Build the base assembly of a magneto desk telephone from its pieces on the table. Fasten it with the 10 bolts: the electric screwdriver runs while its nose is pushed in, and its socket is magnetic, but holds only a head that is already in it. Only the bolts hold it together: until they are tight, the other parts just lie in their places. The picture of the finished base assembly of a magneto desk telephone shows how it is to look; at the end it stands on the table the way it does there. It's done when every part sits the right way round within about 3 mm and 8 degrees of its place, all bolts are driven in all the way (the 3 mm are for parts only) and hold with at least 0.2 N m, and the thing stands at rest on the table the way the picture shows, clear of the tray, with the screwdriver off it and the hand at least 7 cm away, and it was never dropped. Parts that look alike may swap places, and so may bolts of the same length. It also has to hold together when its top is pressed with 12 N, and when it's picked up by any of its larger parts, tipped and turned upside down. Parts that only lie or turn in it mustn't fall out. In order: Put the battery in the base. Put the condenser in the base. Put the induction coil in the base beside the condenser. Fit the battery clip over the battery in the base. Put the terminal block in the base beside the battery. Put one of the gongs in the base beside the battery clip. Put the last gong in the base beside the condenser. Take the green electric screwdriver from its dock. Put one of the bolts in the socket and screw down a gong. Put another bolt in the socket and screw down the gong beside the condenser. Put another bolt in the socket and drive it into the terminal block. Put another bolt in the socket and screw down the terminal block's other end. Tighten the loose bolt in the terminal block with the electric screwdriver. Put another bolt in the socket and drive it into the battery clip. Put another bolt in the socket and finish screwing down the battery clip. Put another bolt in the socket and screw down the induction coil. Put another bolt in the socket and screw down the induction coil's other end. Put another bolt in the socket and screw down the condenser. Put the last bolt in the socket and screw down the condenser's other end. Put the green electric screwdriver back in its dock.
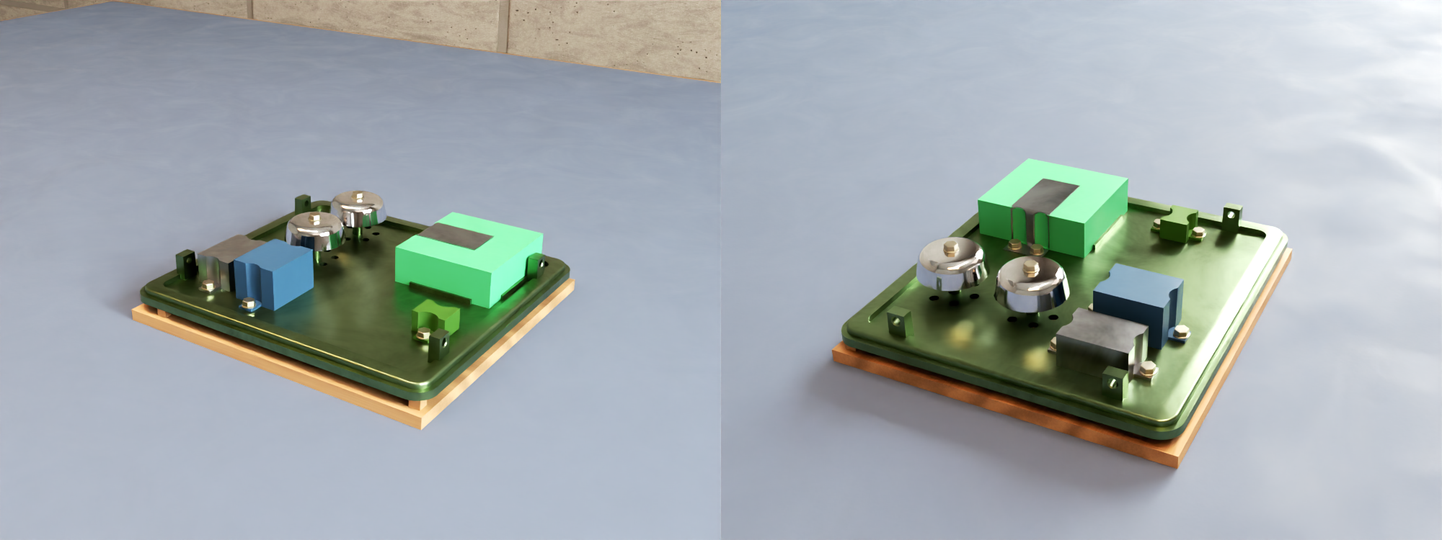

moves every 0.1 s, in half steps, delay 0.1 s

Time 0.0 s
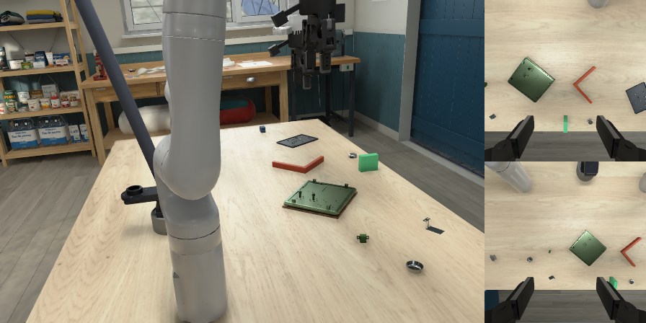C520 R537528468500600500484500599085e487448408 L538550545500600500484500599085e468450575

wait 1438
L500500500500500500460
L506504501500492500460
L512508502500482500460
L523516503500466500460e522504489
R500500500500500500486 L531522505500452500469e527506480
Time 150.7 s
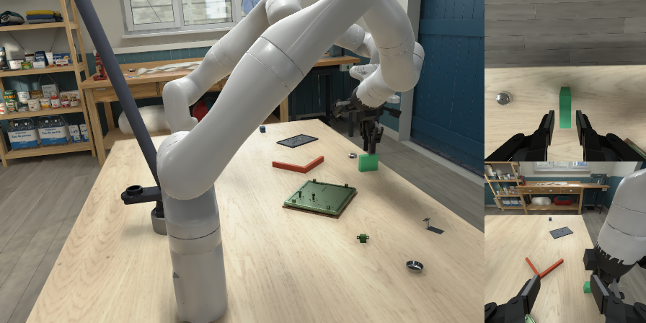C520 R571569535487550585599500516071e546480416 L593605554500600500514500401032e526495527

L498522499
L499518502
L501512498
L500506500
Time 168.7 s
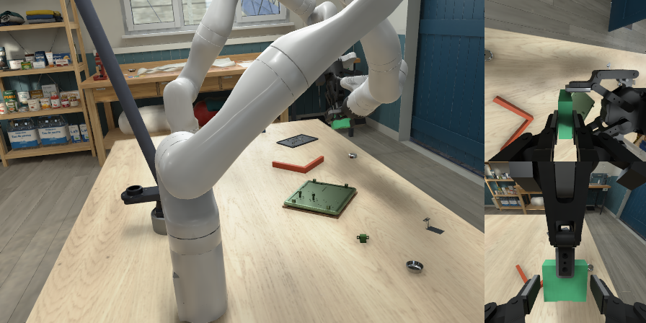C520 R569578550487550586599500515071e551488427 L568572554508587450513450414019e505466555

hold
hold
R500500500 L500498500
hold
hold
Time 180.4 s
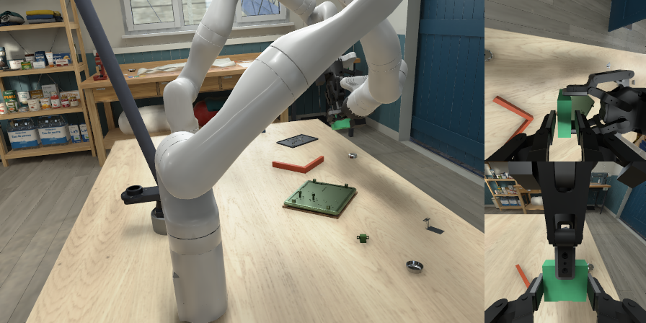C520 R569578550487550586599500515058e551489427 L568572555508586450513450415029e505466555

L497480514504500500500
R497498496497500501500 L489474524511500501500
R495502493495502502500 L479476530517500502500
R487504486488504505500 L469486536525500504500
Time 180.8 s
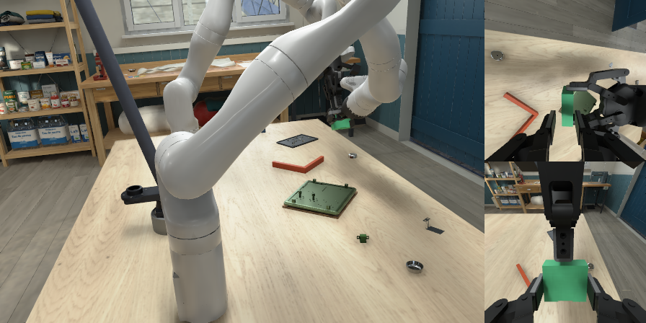C520 R568578550487551585599501515058e550488428 L567568558507589455514455412029e502464555

R480512478480508507500 L459494542533500506500
R475514471473510508500e433448541 L452506542537500506500
R468520462467512510500e413442560 L450514541537500506500
R467522460465514511500e401448570 L453520536535500507500
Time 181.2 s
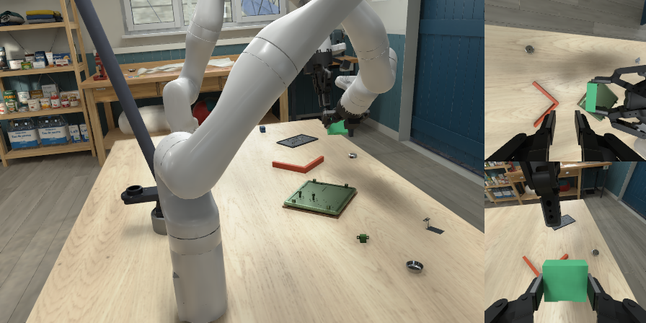C520 R564581545488563577599508509058e542481433 L558567567504597476515476404029e493460550

R467524460465516511500e400458571 L459518530533500506500
R467524460463518510500e403470571 L467514523527500505500
R467524460464518508500e404478569 L477510513519500503500
R471524462465518506500e408488566 L489506508511500501500
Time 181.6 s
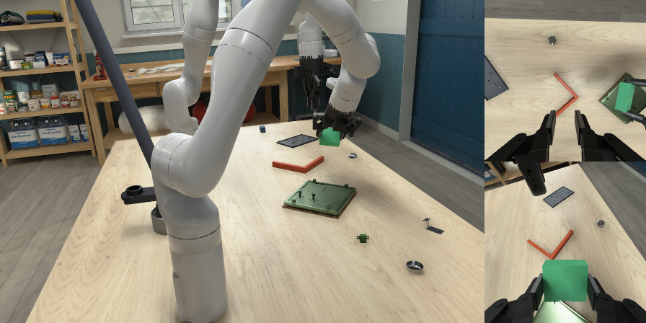C520 R556587536490580559598517494058e522472447 L550571573501600496516496401029e487458543

R472526463466518504500e419500563
R474526463467518503500
R474530463467520503500 L500500500
R474536463465520502500
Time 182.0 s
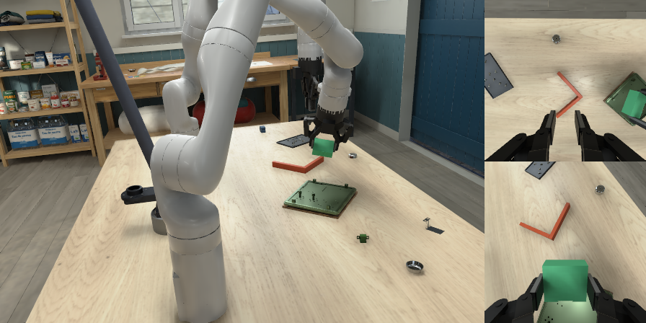C520 R550594527494593537595517474058e503472461 L549571573500600499516499401029e486458542

R475538466465520502500
R478540470466520500500e447534560
R481546472467522498500
R483548477470520497500
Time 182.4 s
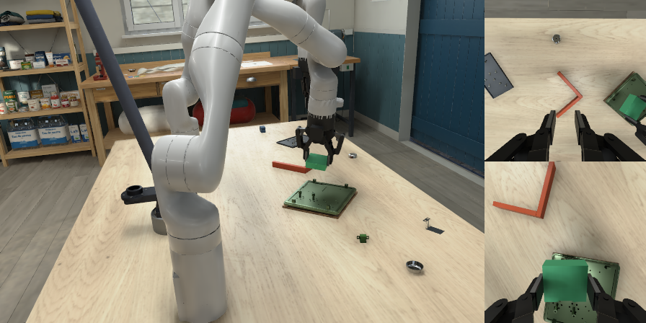C520 R545601521497598518590510459058e495476470 L549571574500600499516499401029e486458542

R489542483474516497500
R493532487481510497500
R497520494488506498500
R499512497
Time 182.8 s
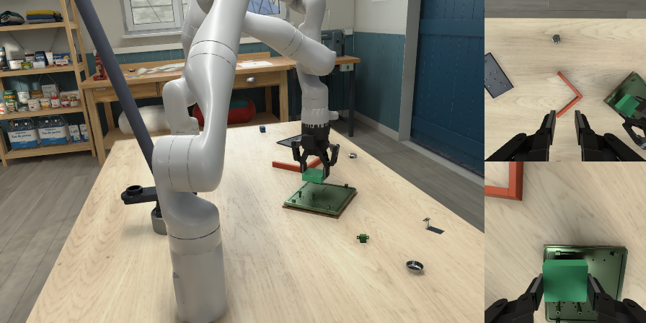C520 R542609518500600501586501448058e489484480 L549571574500600499516499401029e486458542

hold
hold
hold
R500498500
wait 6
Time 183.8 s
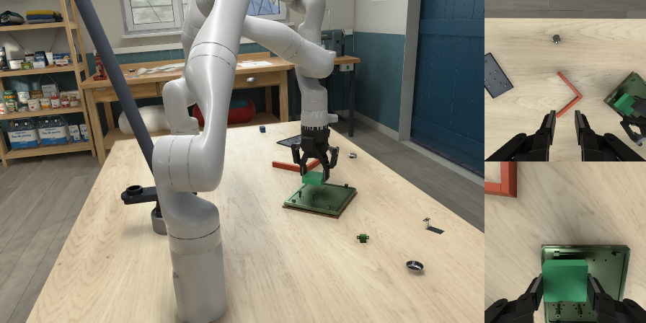C520 R543611518500600500585500448058e489486482 L549571574500600499516499401029e486458542

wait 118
R500500500
R500504500501502503500
R498510499503502506500
R501514498505500507500
R500514500504500505500
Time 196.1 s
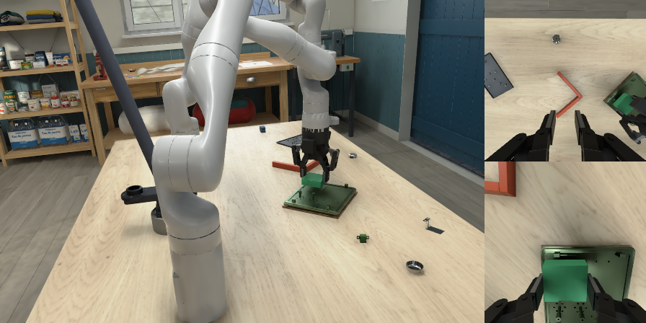C520 R542613518496600502585504447058e492487482 L549571574500600499516499401029e486458542

R498512499503500504500
R497506501
R503504499
R502500501
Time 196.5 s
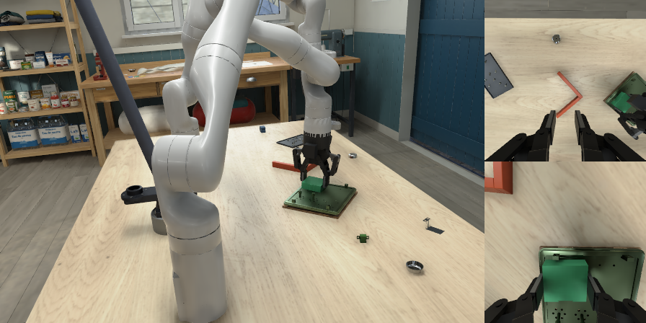C520 R542615518495600503585506447058e494488482 L549571574500600499516499401029e486458542

R503500499499500497500
R503500499497500496500
R500502500497500494500
R502502501497500494500
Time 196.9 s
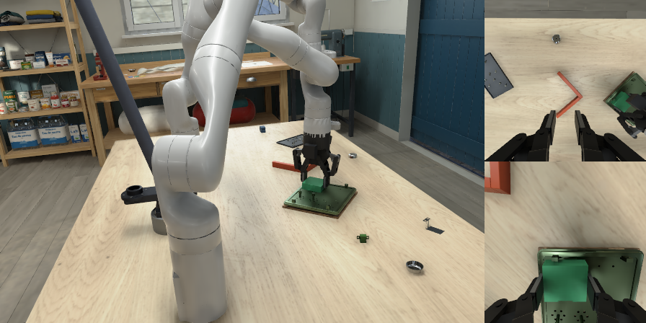C520 R543616518498600501585503447058e492488483 L549571574500600499516499401029e486458542

R502500501497500496500
hold
R502500501
hold
hold
R503500499500500500500
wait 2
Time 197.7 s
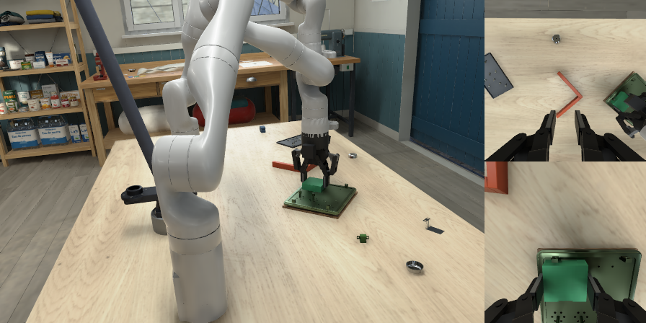C520 R543616518499600500585500447058e490489484 L549571574500600499516499401029e486458542

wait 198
R500500500
hold
hold
hold
R500500500500500500500
hold
hold
hold
hold
R500500500500500500514
R500500500500500500508
hold
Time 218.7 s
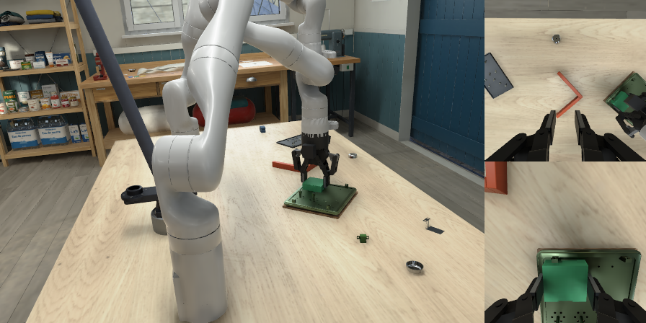C520 R543616518500600500585500447058e490489484 L549571574500600499516499401029e486458542

hold
L500500500500502500515
R500498500 L503500495497504501500
R500494500 L505500487493506501500
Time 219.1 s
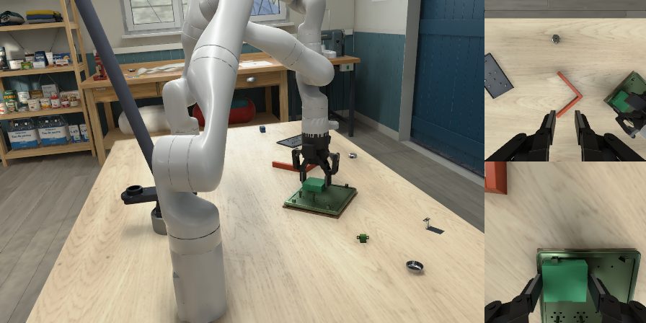C520 R543616518500600500585500447066e490489484 L549571573500600499515499401029e486458542

R501484498 L511502474486512501500
R502472496 L516504461478520502500
R504462484500502500500 L522506446471526503500
R507456470500504500468e492470477 L527506437467528503500e548520521
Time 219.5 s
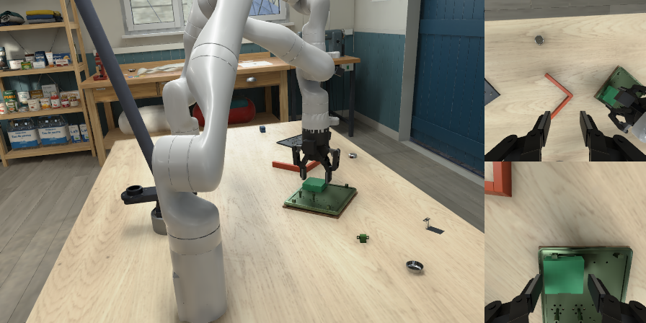C520 R543612518500600500585500447066e490487482 L552572567498599487504488401044e489458545

R512460448500506500500 L528506431464530499500
R516464432500508500500 L528506431461530497500
R522472412499510502500 L529506434462528495500
R525476402499510502500e515462456 L529506434460528494500
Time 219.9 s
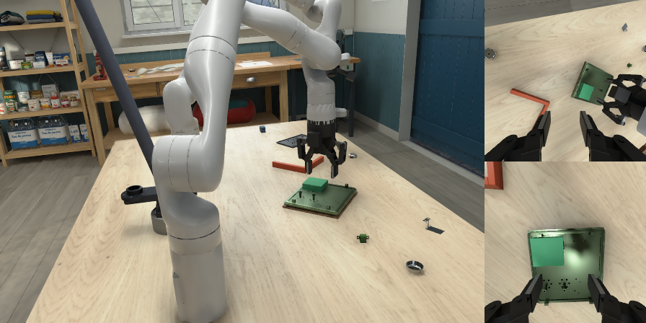C520 R547603503500600500581500442066e490477473 L559573551493592461480460410044e501464551

R525482398500508500500 L528506431459528492500
R527486399498508499500 L530506432460526490500
R527490399498510499500 L531506430459524487500e554540527
R523494399499510502500 L531508430459524487500
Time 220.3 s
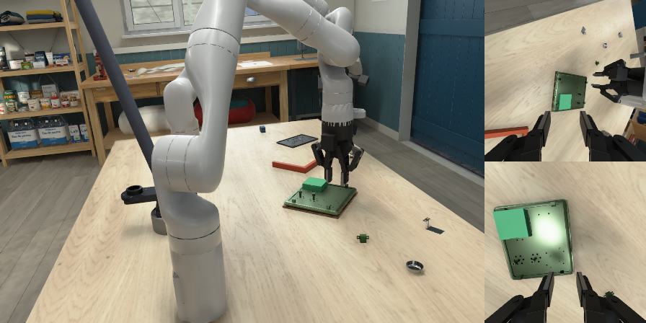C520 R552600481500600500578500437034e494470463 L565574536488578439460440430044e512471557

R524494397500510500500e523480462 L530508432460522485500
R524494397498508499500 L528506431458520484500
R523494399498508499500 L530506432458518482500
R525494398500510500500 L530508432458518482500
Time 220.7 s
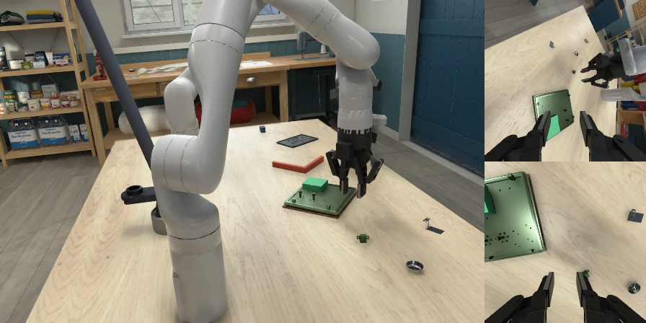C520 R557598460500600500573500432034e499466455 L571575522485560421444429457044e523482563

R528496397500510500500 L528506431459516480500
R529498395499510502500e536494467 L530508432459514480500
R526500396497510501500 L530506432457512479500
R524502400498510499500 L528508431458510477500e549580510
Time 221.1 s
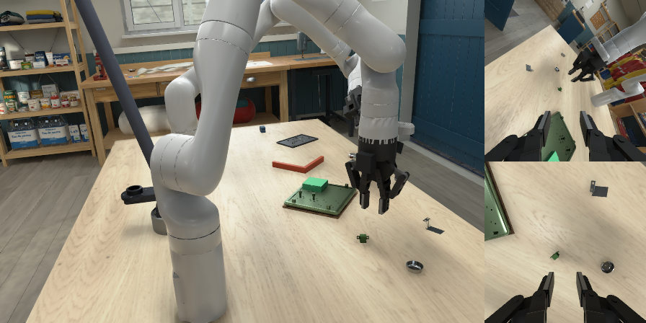C520 R563598438499600500568500427034e507464446 L577576507482537409430430486044e534495568

R523504401500508500500 L529508429458508477500
R527504399500508500500 L529506429458506477500
R525508398500510500500 L527506437461504479500
R524510400500510500500e548510465 L525506450467502480500
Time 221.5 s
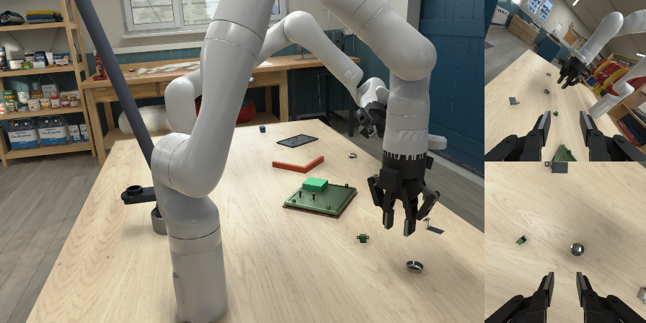C520 R568599416500600500563500423034e517464437 L583578493480512403419442509044e543513569

R524510400500510500500 L517506464475500487500
R526510401498510499500 L511504476484498491500
R527512399498510499500 L507500488491498495500
R524514400500508500500 L502500496
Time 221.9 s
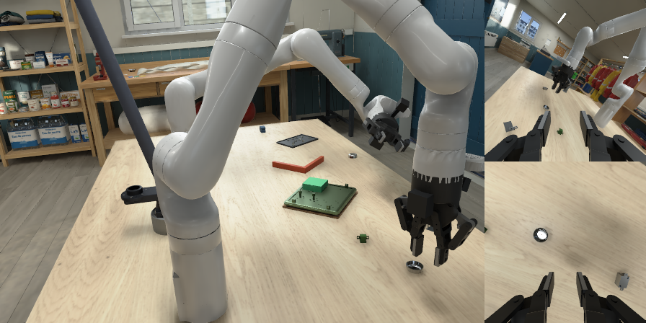C520 R574601395500600500558500418034e527467428 L586578487481501402415450516044e546522568

R525518398500508500500e556526451
R529520400500510500500 L500500500
R527528408500510500500
R522534417498508499500
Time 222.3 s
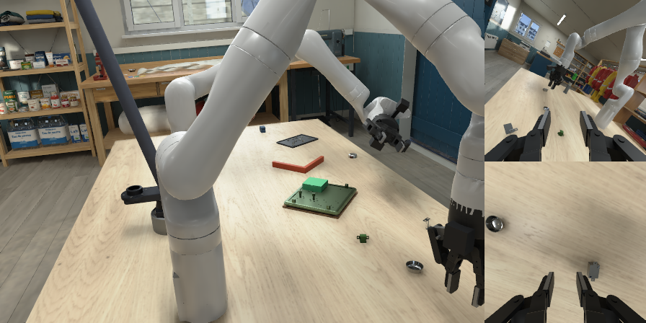C520 R579606374499600500552501414034e539473416 L586578487481500402415450516044e546522569

R515538438500506500500
R513534455501506498500
R507524474
R504514488
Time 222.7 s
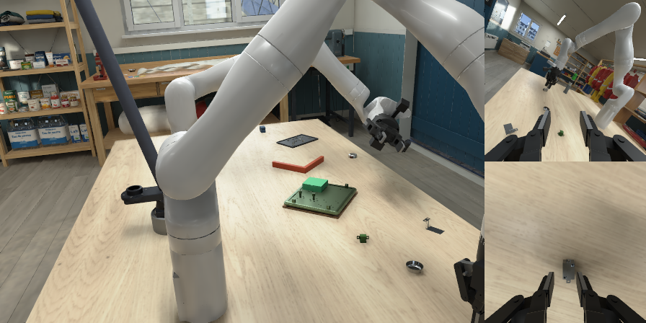C520 R582613363499600500549501413034e547479408 L586578487481501402415450516044e546522569

R503506499
hold
hold
R500500500
hold
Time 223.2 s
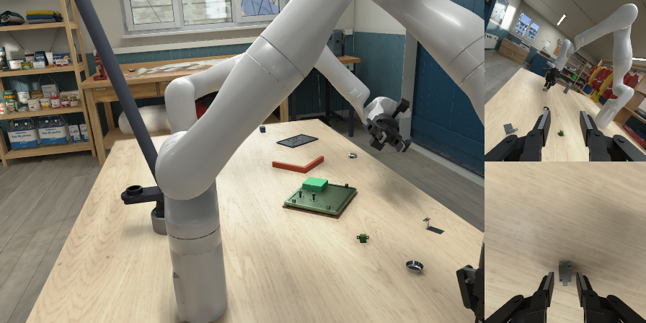C520 R582614363500600500549501413034e547480408 L586578487481500402415450516044e546522569

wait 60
R500504500
R500508500e506508506
R498514499
R500516500
R500518500
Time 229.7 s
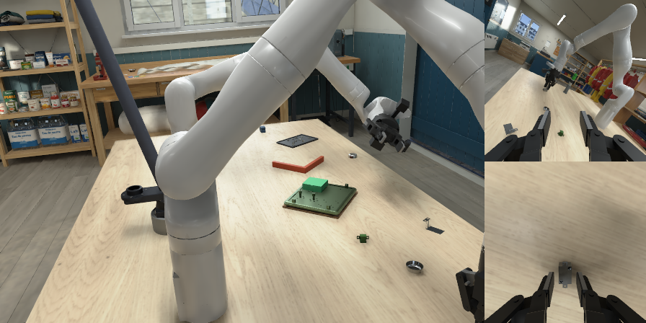C520 R582616363500600500549500413034e549481408 L586578487481500402415450516044e546522569

R500516500
R498512499
R500506500
hold
